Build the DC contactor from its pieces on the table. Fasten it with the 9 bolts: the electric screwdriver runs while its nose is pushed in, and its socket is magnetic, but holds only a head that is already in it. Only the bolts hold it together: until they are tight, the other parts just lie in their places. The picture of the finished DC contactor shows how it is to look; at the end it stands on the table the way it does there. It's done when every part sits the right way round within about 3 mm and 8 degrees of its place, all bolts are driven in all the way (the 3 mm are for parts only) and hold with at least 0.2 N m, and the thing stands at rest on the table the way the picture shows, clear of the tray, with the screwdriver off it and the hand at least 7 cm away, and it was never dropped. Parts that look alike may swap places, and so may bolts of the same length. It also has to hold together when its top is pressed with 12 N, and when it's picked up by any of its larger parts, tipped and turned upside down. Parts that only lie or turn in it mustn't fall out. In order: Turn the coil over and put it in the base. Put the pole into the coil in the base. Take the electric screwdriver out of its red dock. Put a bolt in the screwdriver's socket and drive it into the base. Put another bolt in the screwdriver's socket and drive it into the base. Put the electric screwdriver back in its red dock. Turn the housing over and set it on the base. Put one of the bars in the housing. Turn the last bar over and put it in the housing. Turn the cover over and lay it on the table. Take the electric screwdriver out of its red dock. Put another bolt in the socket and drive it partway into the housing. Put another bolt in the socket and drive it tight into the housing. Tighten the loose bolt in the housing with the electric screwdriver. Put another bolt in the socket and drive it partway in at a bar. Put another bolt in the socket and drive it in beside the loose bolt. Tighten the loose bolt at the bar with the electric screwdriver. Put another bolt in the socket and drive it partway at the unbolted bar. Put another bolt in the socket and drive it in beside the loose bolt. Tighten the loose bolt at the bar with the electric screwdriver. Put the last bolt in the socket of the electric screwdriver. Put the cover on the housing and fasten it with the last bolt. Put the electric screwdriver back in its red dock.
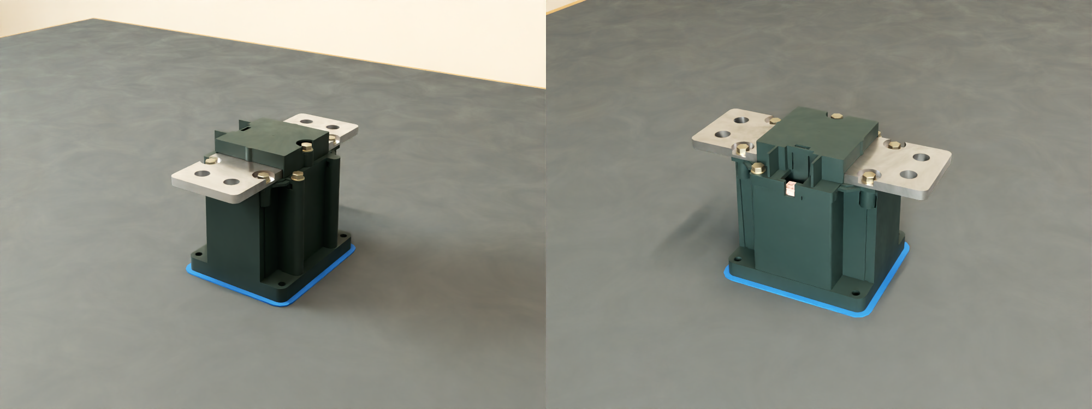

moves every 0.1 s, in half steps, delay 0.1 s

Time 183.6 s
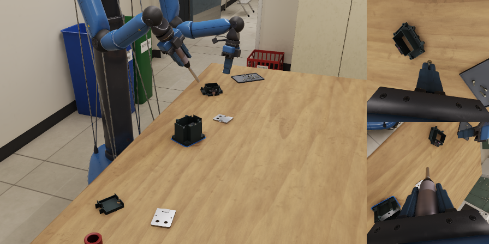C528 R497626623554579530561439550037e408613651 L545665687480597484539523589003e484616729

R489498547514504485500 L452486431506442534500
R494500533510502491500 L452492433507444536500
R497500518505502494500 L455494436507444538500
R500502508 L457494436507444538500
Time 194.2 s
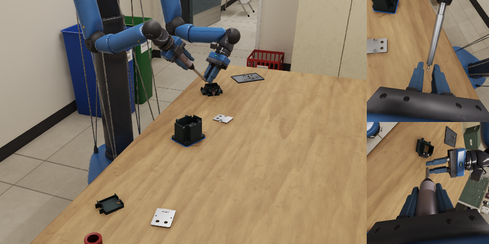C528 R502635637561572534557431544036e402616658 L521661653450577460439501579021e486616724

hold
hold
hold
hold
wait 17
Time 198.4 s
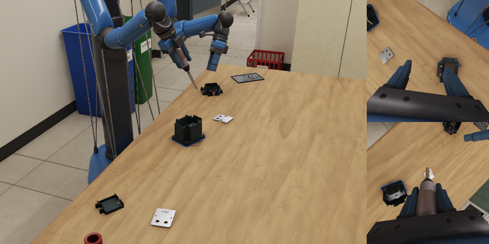C528 R498623602542589516565458563036e418608641 L527652667475591468494532595070e479617729

R494494391479494525500 L508486533499552456500
R492498392479494527500 L506486534502552458500
R490502399479494527500 L509486535504552459500
R491506409480494525500 L509484535507552460500
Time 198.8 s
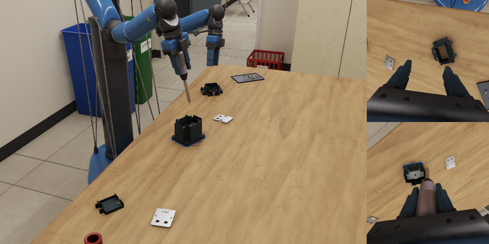C528 R496623575519598502568485572036e431595626 L530649675498597475547523585070e471617735

R493510423484494522500 L507484531507550462500
R494512441488496516500 L506488525509542468500
R495512462491498511500 L505490522508532477500
R499510484 L504492513505522484500
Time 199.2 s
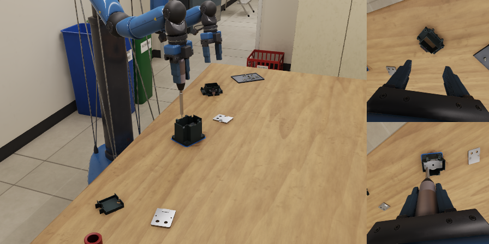C528 R494626561507600493566501575036e435588620 L531646681514597479576504565070e465616740

R501506498 L502496508503512491500
R500502500
L499500502
hold
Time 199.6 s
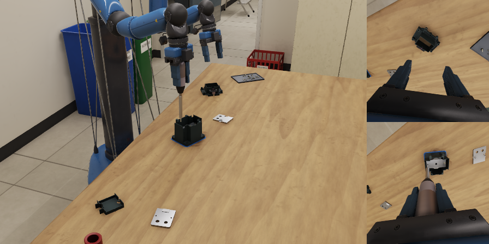C528 R495627561506600493566501575036e436588620 L532646682517596479579499561070e464616741

hold
hold
hold
hold
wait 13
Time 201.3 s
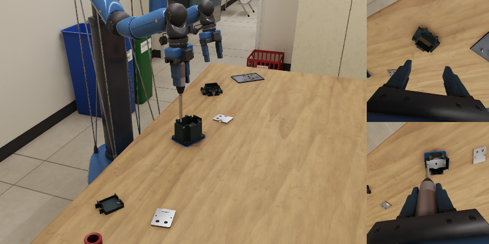C528 R495627561506600493566501575036e436588620 L532646682517596479579500561070e464616741

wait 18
R501502502
R501510502
R499520502
R499528502
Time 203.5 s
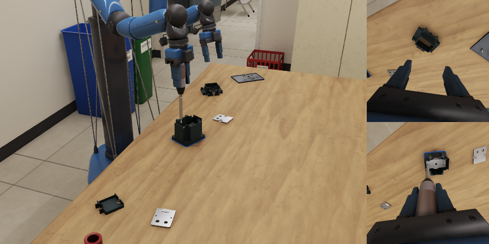C528 R495629561506600493566501575036e435589621 L532646682517596479579500561070e464616741

R501526502
R501516502
R501506502
hold
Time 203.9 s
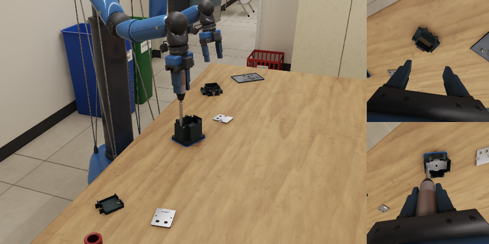C528 R495634561506600493566501575036e435589621 L532646682517596479579500561070e464616741

hold
hold
hold
hold
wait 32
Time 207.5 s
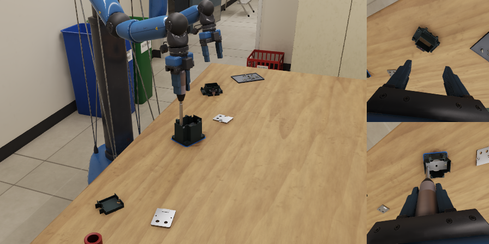C528 R495635561506600493566501575036e435589621 L532646682517596479579500561070e464616741

R500498500
R500502500
R498506499
R498508501
R500508500
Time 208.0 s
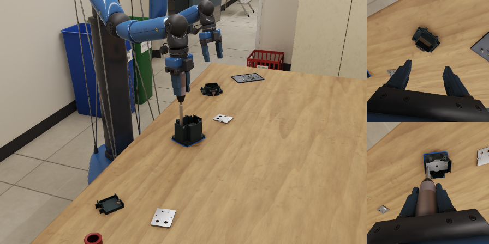C528 R495636561506600493566501575036e435589621 L532646682517596479579500561070e464616741

R500506500
R498506501
R498510501
R498512501
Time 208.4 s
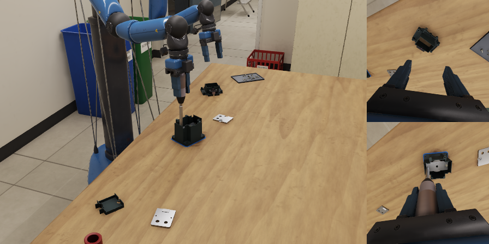C528 R495637561506600493566501575036e435589621 L531646682517596479579500561070e464616741

R499498498
R500498500
hold
hold
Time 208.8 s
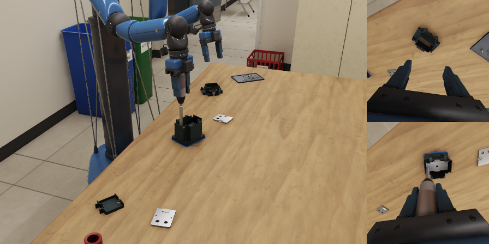C528 R495637561506600493566502575036e435590621 L532646682517596479579500561070e464616741

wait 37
R498502501
hold
R498504501
R497504503
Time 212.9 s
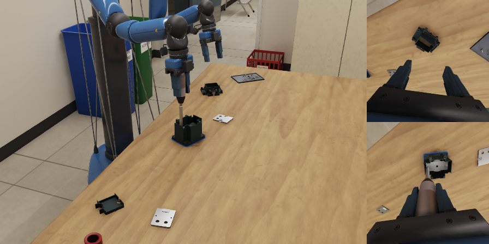C528 R495637561506600492566501575036e434590621 L532646682517596479579500561070e464616741

R497504503
R497504503
R497506503501500502500
hold
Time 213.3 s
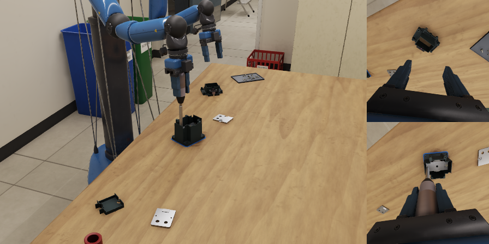C528 R495637561507599492566502575036e434591622 L532646682517596479579500561070e464616741

R498508501
R499510498
R500510500
R500510500
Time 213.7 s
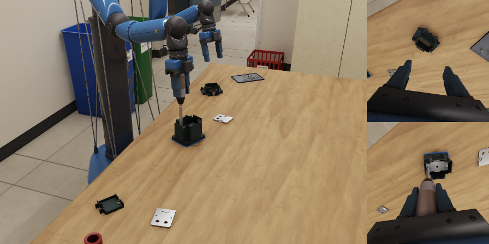C528 R495638561506600492566502575036e434590622 L531646682517596479579500561070e464616741

R500506500
R500502500
R498506501
R498508501
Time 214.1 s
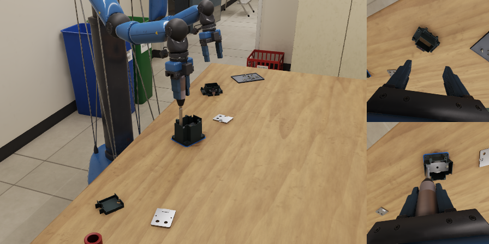C528 R495639561506600493566502575036e434590622 L532646682517596479579500561070e464616741

R500510500
R499498498
hold
hold
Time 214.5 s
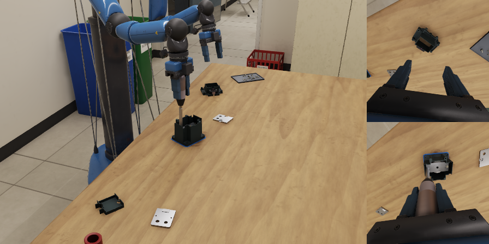C528 R495639561506600493566501575036e434590622 L532646682517596479579500561070e464616741

hold
hold
hold
R500500500
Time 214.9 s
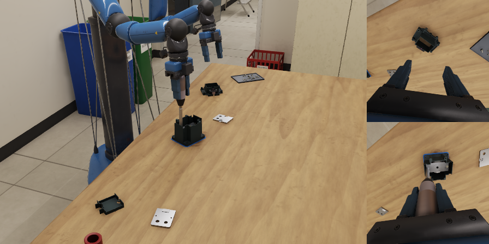C528 R495639561506600493566502575036e434590622 L532646682517596479579500561070e464616741

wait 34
R500502500
R500506500
R500510500
R500512500
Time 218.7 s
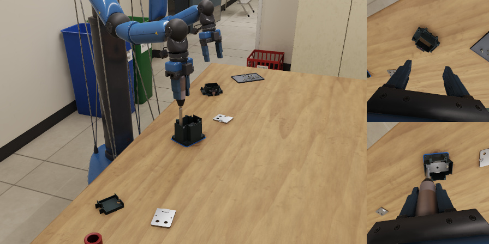C528 R495640561506600492566502575036e434590622 L531646682517596479579500561070e464616741

R499514498
R499514498
R499514498
hold
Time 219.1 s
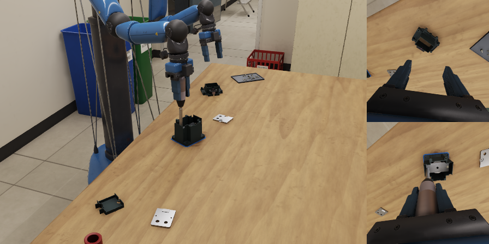C528 R495640561506600493566502575036e434590621 L531646682517596479579500561070e464616741

R498514501
hold
hold
R499514498
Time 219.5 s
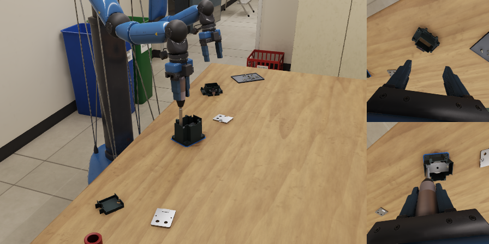C528 R495640561506600492566502575036e434590622 L531646682517596479579500561070e464616741

hold
hold
hold
hold
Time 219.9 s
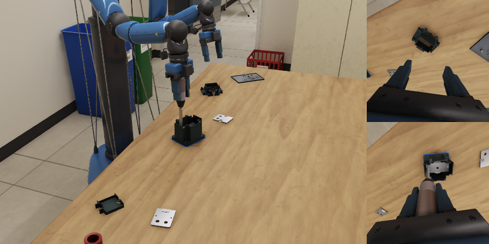C528 R495641561506600493566502575036e434590621 L531646682517596479579500561070e464616741

hold
hold
hold
hold
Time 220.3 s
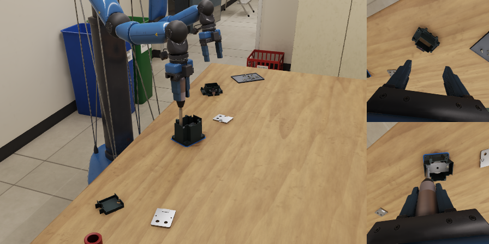C528 R495641561506600493566502575036e434590621 L531646682517596479579500561070e464616741

hold
hold
hold
hold
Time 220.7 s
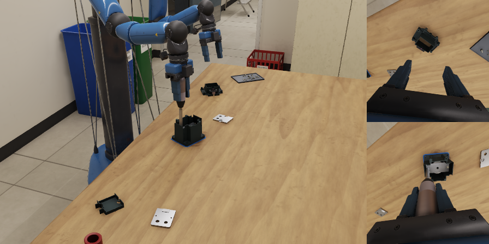C528 R495641561506600493566501575036e434590621 L531646682517596479579500561070e464616741

hold
R500510500
hold
R500512500
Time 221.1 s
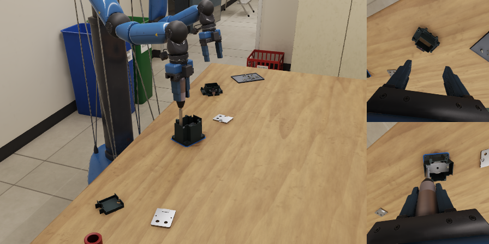C528 R495641561506600493566502575036e434590622 L531646682517596479579500561070e464616741

hold
hold
hold
hold
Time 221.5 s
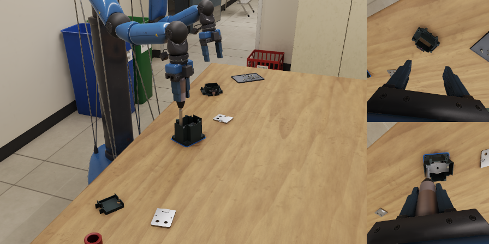C528 R495641561506600492566502575036e434590622 L531646682517596479579500561070e464616741

hold
hold
hold
hold
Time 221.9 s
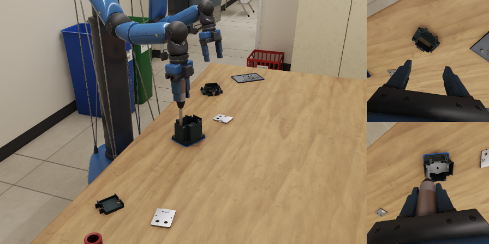C528 R495641561506600492566502575036e434590622 L531646682517596479579500561070e464616741

R500510500
hold
hold
hold
